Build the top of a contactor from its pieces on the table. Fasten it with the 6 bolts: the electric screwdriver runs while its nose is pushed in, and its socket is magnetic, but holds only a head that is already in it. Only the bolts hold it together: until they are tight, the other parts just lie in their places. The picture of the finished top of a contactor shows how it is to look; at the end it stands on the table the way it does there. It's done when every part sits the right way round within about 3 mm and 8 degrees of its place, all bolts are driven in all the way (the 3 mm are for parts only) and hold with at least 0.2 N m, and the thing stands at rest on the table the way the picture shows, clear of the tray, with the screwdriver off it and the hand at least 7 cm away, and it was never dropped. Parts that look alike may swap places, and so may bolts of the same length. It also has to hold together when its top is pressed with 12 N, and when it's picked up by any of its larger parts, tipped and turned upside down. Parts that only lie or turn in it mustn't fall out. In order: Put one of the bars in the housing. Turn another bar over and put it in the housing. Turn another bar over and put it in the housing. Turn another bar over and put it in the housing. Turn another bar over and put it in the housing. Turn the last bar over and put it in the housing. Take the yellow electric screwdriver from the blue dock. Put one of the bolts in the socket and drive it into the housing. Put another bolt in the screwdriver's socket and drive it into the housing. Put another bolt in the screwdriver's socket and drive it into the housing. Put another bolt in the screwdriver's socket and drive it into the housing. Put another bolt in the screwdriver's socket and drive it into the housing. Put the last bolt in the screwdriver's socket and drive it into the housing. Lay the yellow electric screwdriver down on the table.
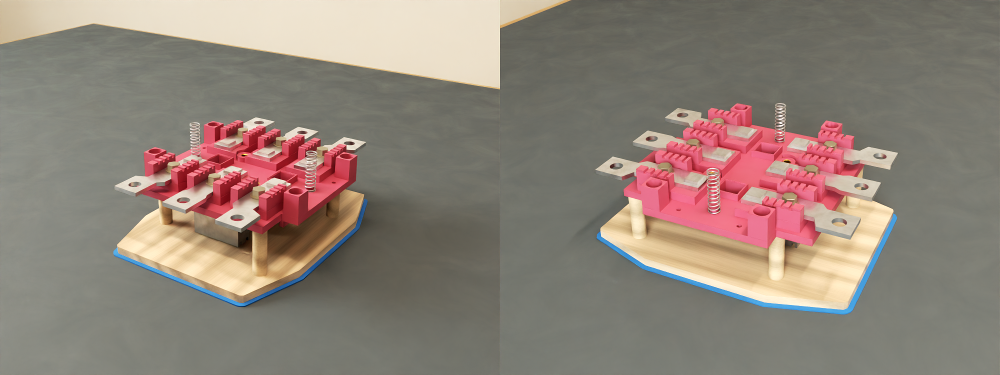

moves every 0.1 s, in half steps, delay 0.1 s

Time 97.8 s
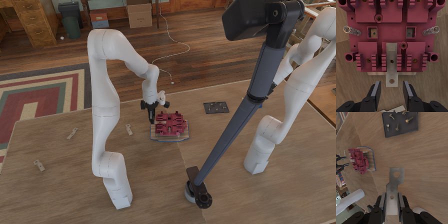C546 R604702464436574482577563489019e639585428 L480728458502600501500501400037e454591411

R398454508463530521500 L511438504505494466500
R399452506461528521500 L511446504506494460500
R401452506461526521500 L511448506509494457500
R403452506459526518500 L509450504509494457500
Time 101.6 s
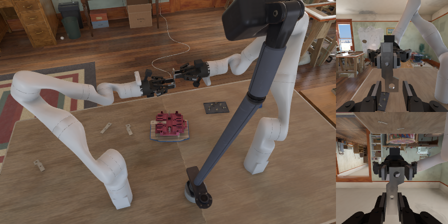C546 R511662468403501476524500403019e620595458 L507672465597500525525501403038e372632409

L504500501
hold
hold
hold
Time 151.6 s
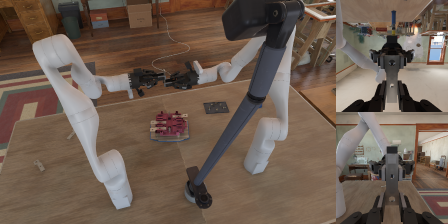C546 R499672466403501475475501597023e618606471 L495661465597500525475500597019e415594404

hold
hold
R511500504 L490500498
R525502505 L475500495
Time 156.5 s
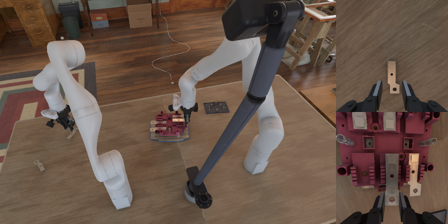C546 R527730459501599517500483599023e559589411 L362737449499600497407500537034e414605421

R500506500
R500504498
hold
R500500498
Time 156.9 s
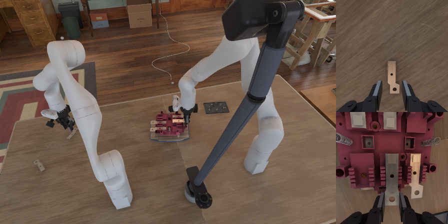C546 R527732459501599517500483599023e558590411 L362737449499600497407500537034e414605421

R498502498492500498500
R500504500486500499500
R500506500482500500500
R500508502482500500500
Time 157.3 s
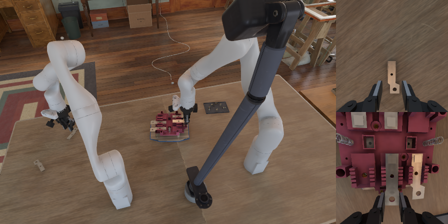C546 R527732458501599514500486599023e558590415 L362737449499600497407500537034e414605421

R500508502484498501500
R500508502487500501500
R500508502
R502506502
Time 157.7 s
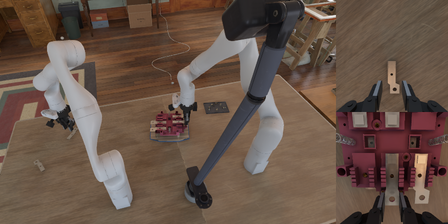C546 R526734459501600501500499600023e559592423 L362737449499600497407500537034e414605421

hold
hold
R500500500
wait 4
R500500500500500500514
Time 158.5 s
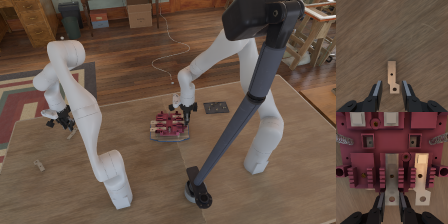C546 R527735459501600500500500600023e559592424 L362737449499600497407500537034e414605421

R500500500500500500511
hold
hold
hold
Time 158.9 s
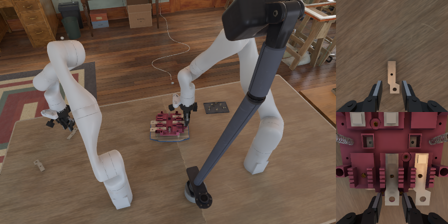C546 R527735459501600500500500600034e559592424 L362737449499600497407500537034e414605421

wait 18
L500504500
L498516500
L500532500
L500546498
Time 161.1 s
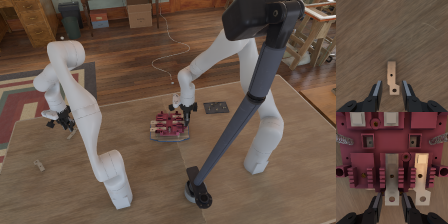C546 R527735459501600500500500600034e559592424 L362739449499600497407500537034e414606421

L502550498
L498540498
L498526500
L500516500
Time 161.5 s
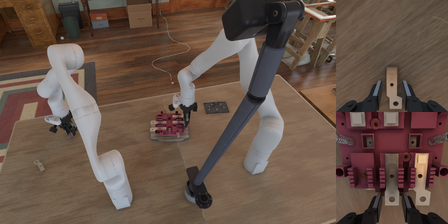C546 R527735459501600500500500600034e559592424 L362748449499600497407500537034e411610425

L502512498
L500506500
L500502500
L500502500500500500480
hold
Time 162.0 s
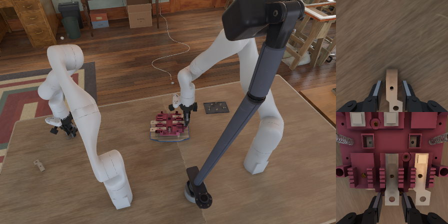C546 R527735459501600500500500600034e559592424 L362750449499600497407500537034e410612426

hold
hold
hold
hold
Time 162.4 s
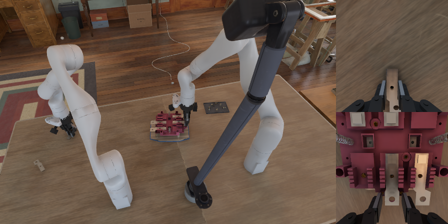C546 R527735459501600500500500600034e559592424 L362749449499600497407500537019e410612425

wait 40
L500502498
L500492500
L502476500
L511450504501506496500
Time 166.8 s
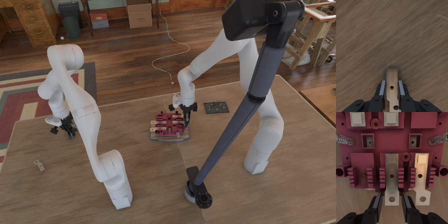C546 R527735459501600500500500600034e559592424 L362749448499600497407500537019e410611425

L529432508502512488500
L555432509506522481500
L578440510510530473500
R500490500 L594446511513536468500
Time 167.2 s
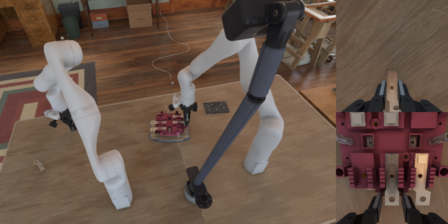C546 R527735459501600500500500600034e559592424 L368737450506600499411506545019e413604419

R500474500500500500503 L597446514517536465500
R498448502499506504500 L599446516519536465500
R498430502496514509500 L599446514521536466500
R493424507492530521500 L601446515523536466500
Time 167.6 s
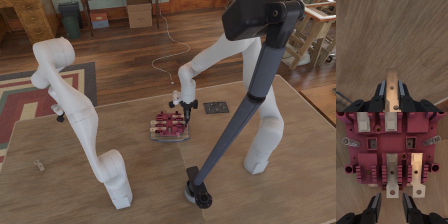C546 R527728459499600499503501600037e562590422 L390725453532595507431518570019e411598409

R489432506487546532500 L601446515525534466500
R488440508482554537500 L599446516527532469500e478492467
R488442508476554538500 L593448515529530469500
R488444508472552537500 L589450512531528470500
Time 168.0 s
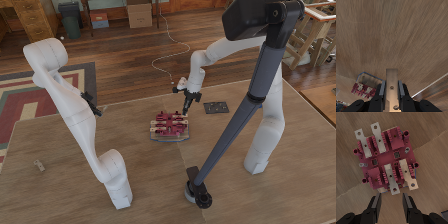C546 R525715460480598495529511595037e578583420 L409715456551585511452518586019e408595402

R488446508468550536500 L593450513533528470500
R486446509464550535500e533494507 L595448514535526470500
R488444510460550535500 L597446516535526470500
R486440509456548534500 L597446516537524471500
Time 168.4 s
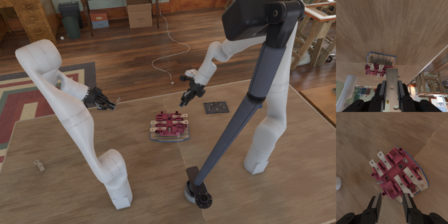C546 R522702461450585486556544570037e589581421 L430703459572567517475502597019e405595398

R488440510452546533500 L599448514539522471500
R488440510450542535500 L598448512541518472500
R488440510446538534500 L596448512543516472500
R488440510442534533500 L590450510542514474500
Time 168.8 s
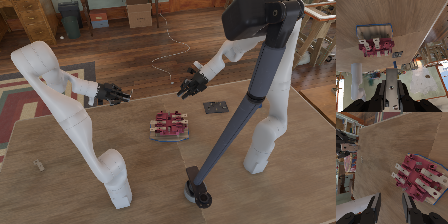C546 R520691463429568482560572535037e593581425 L449693462585549520488481597019e402596396

R490440510441530531500 L590452508540512474500
R492440511439528530500 L588452510540508476500
R490440510436524532500 L585454513539506477500
R488442510434518531500 L581454513539506477500
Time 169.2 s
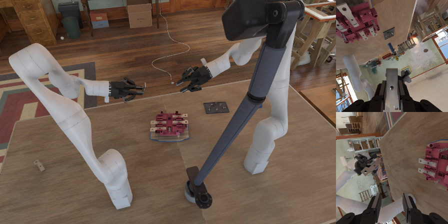C546 R517678465412543477546588489037e594583433 L467683464593527523491455589019e398598397

R490440508434514531500 L578458510537504479500
R487444505437510528500 L573464511533502480500
R482452507444506525500 L571468513528500483500
R475468501459502518500 L563478513519500488500
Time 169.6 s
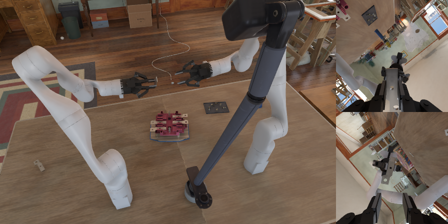C546 R514665466404510475523578442037e594588445 L486673467597505524485433572019e395604403

R472486496480500510500 L549490510
R477496493493500505500 L531500506
L514502503500498500500
R498500500
